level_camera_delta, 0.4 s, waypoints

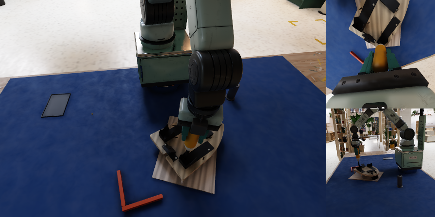R 88 408 256, -2 100 2, 99 2 -17, 35. Camera 633, 1 75 66, 100 -2 0

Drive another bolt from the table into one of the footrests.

R499501505500500501466
